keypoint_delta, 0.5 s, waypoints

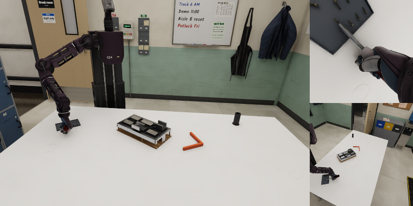R -562 658 972, -47 71 -51, 71 66 26, 0, tips 31 55 85, 16 29 61, 5 27 61, -7 23 58, -18 23 58. Base. Camera 671, 1 41 91, 100 -2 0

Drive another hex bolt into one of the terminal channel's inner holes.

R495500505502500498502500498t498503498i502509483m500509486r498513488l499512478 B500500500
